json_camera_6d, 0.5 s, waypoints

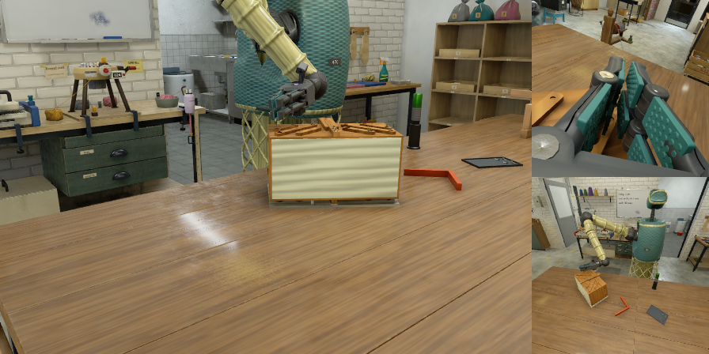R 29 -166 1119, -44 40 -81, -89 -6 45, 6. Base. Camera 387, -1 -96 -29
{"arm": {"position": [0.029, -0.166, 1.119], "rotation": [-0.134, -0.917, -0.377, -0.890, -0.055, 0.452], "gripper": 0.006}, "base": [0.000, 0.000, 0.000]}

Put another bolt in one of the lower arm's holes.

{"arm": {"position": [0.030, -0.160, 1.120], "rotation": [-0.134, -0.916, -0.377, -0.890, -0.056, 0.452], "gripper": 0.005}, "base": [0.000, 0.000, 0.000]}
